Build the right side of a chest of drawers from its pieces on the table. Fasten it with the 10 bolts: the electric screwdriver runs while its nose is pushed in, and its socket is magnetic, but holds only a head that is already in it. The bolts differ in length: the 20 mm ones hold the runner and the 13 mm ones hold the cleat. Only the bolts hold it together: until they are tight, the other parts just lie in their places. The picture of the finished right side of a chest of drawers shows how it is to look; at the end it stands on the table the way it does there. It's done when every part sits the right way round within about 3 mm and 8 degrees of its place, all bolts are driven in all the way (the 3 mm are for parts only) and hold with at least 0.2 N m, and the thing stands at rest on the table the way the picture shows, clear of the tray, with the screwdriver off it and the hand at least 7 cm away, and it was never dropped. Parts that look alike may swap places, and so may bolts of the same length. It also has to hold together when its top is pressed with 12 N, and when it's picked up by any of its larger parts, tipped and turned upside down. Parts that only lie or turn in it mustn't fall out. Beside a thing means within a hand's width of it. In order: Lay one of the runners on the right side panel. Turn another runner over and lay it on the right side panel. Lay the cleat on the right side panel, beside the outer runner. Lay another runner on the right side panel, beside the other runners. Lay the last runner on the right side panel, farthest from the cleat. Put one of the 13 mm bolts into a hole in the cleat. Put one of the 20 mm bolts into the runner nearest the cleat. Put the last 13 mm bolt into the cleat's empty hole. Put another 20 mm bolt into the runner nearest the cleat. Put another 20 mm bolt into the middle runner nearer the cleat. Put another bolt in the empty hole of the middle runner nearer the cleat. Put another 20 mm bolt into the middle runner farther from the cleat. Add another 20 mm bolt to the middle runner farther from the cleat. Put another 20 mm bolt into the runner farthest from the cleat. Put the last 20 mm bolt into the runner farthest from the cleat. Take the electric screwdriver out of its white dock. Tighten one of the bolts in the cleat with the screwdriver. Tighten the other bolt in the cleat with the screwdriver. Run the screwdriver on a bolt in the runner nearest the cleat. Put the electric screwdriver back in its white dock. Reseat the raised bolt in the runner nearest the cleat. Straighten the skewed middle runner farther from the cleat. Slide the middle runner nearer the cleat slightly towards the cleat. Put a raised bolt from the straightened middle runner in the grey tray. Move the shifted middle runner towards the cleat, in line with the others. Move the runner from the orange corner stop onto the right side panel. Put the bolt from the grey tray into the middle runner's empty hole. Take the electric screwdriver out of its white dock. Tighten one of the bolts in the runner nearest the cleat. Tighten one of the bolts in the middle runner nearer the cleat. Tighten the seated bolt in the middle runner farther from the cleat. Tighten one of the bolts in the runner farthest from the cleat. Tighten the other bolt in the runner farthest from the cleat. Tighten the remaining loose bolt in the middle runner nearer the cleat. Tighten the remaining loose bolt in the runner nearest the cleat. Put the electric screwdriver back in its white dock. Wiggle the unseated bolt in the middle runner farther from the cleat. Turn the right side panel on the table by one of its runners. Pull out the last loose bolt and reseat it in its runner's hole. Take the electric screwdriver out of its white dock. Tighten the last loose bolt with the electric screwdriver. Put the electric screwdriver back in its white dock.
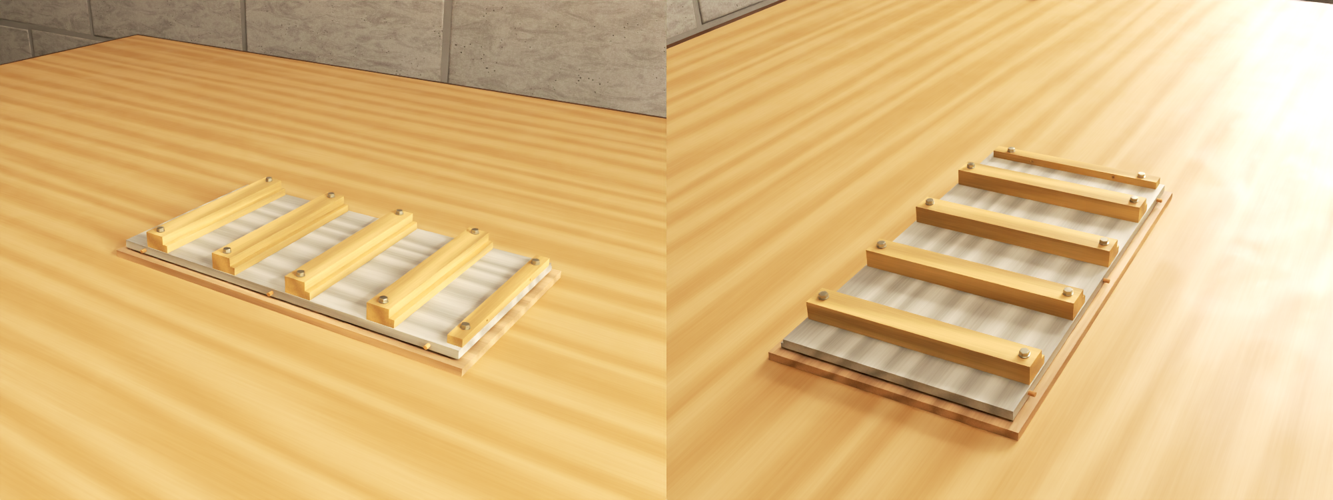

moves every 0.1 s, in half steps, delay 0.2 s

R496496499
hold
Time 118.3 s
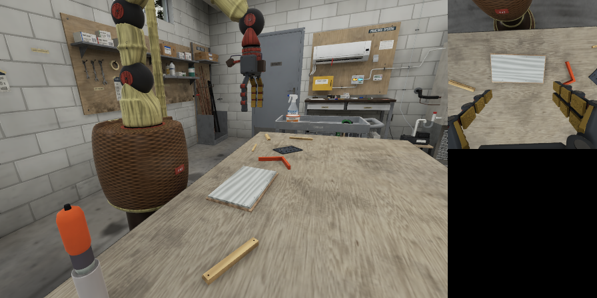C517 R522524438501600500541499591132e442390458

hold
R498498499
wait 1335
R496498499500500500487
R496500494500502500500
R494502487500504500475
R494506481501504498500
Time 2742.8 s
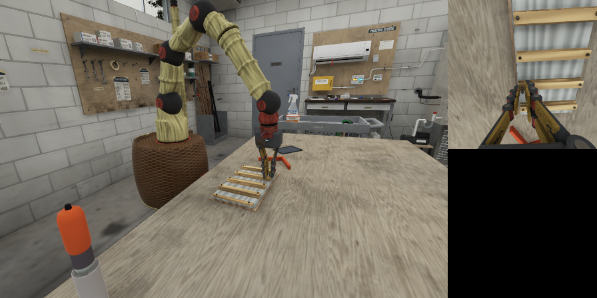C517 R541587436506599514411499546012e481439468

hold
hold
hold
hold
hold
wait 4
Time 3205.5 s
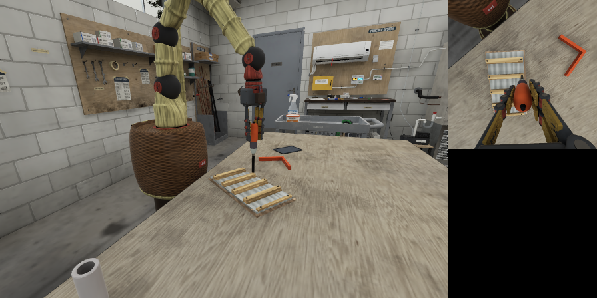C517 R526550446502600501585498553034e466404483

hold
hold
hold
R497504501
hold
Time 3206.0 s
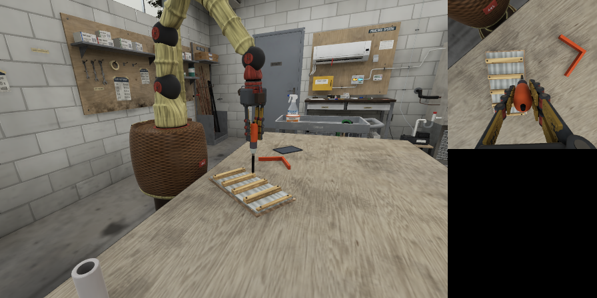C517 R526550446502600501585498553034e466404483

hold
hold
hold
R496504500
hold
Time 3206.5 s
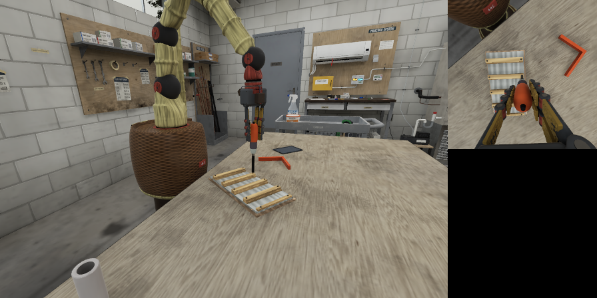C517 R526551446502600501585498553034e466404483

R497504501
hold
hold
hold
R496504500
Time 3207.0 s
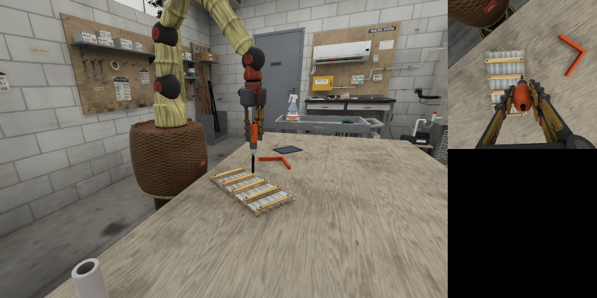C517 R526551446502600501585498553034e466404483

hold
R497504501
R497504503
hold
hold
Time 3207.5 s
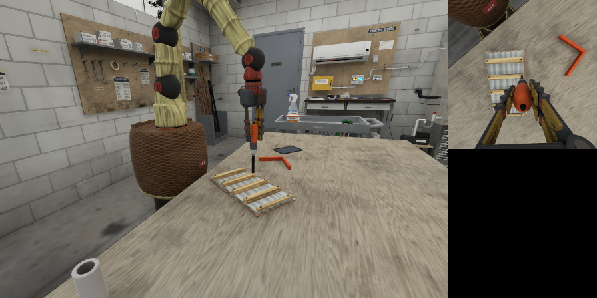C517 R526551446502600501585498553034e466404483

hold
R496504500
hold
hold
R497506501
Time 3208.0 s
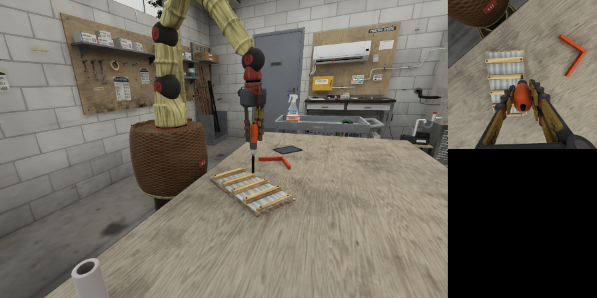C517 R526551446502600501585498553034e466404483

hold
hold
hold
hold
R496506500
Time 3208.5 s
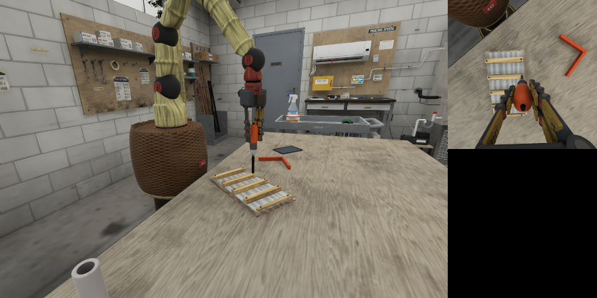C517 R526551446502600501585498553034e466404483

hold
hold
hold
hold
hold
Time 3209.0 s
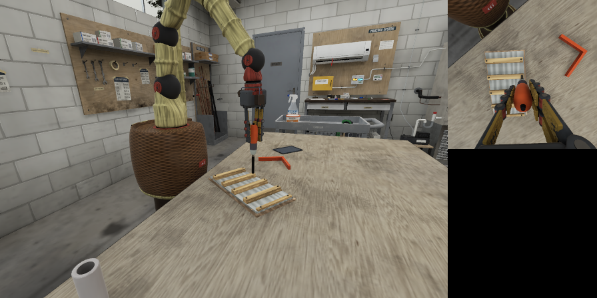C517 R526552446502600501585498553034e467404482

hold
hold
hold
hold
R497506501
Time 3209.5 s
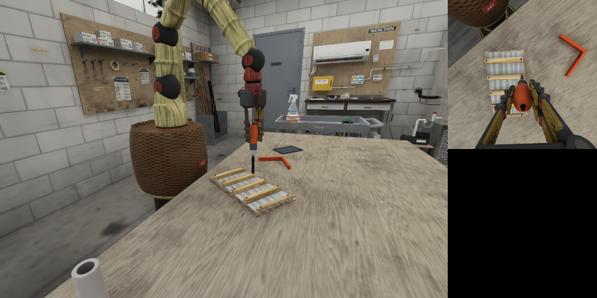C517 R526552446502600501585498553034e467404482

hold
hold
hold
hold
hold
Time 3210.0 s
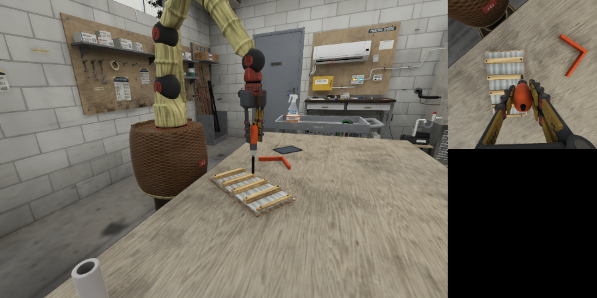C517 R526552446502600501585498553034e467404482

hold
hold
hold
hold
hold
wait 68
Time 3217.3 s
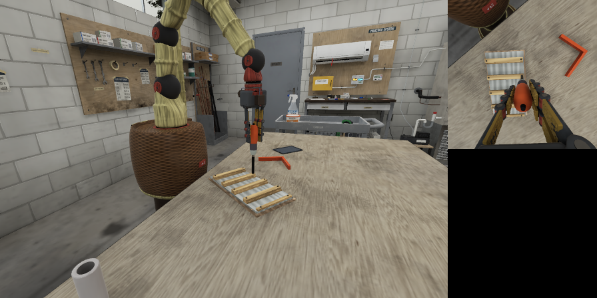C517 R526552446502600501585498553034e467404482

hold
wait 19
R496502500
R496498500
R492496499503500497500
R487496495505500491500
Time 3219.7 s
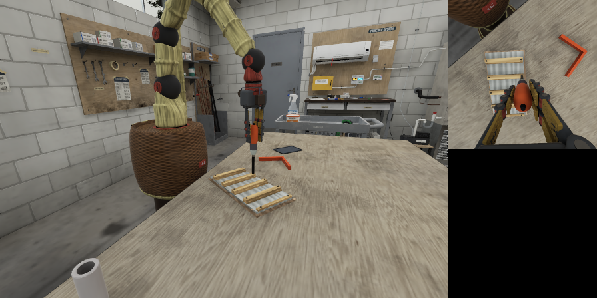C517 R526552446502600501585498553034e466404482

R478496490510500485500
R470498484514500480500
R463500479516500476500
R461502479516500476500
R465504480512500479500
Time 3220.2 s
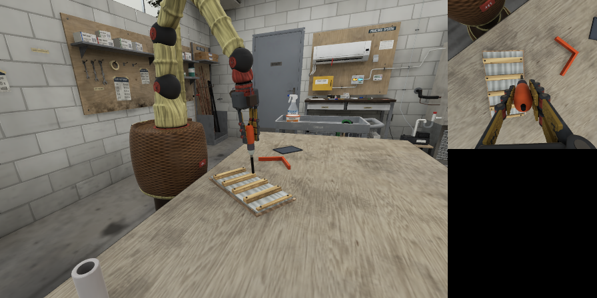C517 R520552442518598512583478552034e459403479

R469502482510500485500
R473500486506500490500
R482494491502500494500
R491486495
R498478499497500503500
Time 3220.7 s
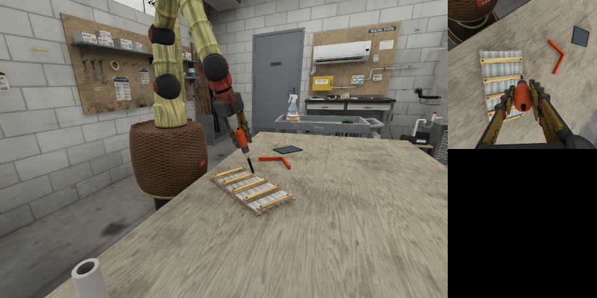C517 R513553438533592522578461548034e454406474

R496474494494500504500
R489468483493500506500
R477468464495500507500
R463472439496500509500
R453476422497500507500
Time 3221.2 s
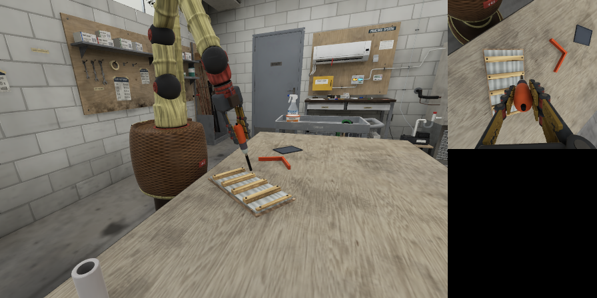C517 R511548435530594518579465550034e451403477

R445478413495500507500
R444480412495500509500
R445480413495500509500
R447480414495500509500
R447478414493500508500
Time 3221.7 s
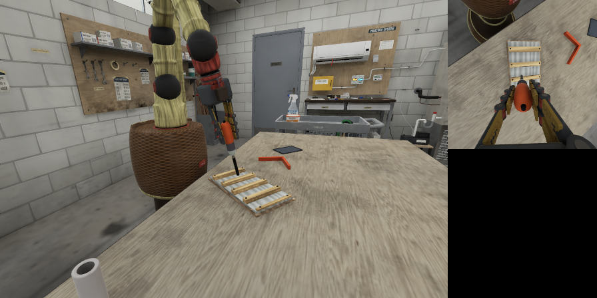C517 R497542411522596515582473551034e448404469

R447480414493500506500
R445480413495502507500
R443482414495502509500
R443482414495500509500
R445480415493500508500
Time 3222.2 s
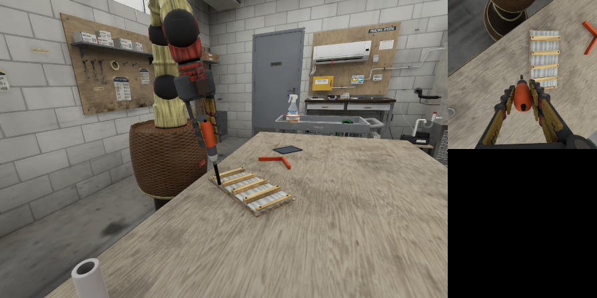C517 R485538390517598512583480551034e446406461

R445478415493500506500
R445476413495500507500
R445476413495500509500
R445478413495500509500
R447478415493500506500
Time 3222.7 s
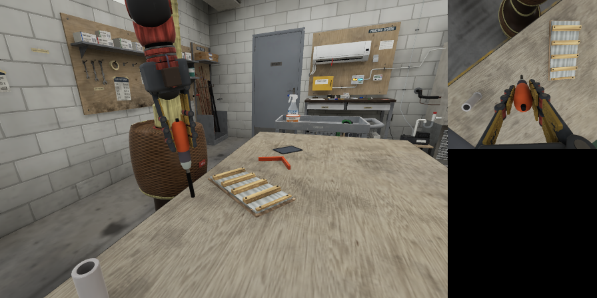C517 R469533364510599507584488552034e442411447

R444478417493500506500
R443478418493500508500
R445480419495500509500
R449482416495500507500
R451486415
